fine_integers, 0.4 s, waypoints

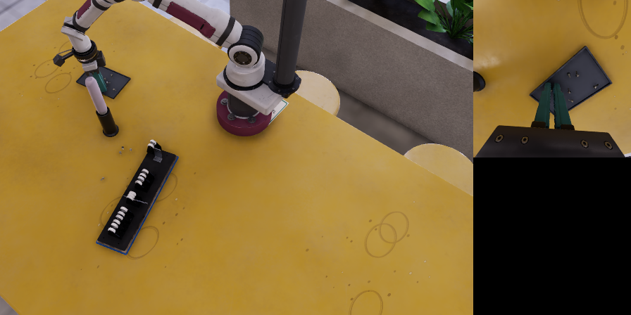R 202 -414 776, -5 4 -100, -61 -79 -1, 6. Camera 673 495 1875, -41 -32 -85, -62 79 0
20208,-41440,77558,-29473,10083,907,591

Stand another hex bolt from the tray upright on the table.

20557,-33530,84766,-27594,5495,-151,15
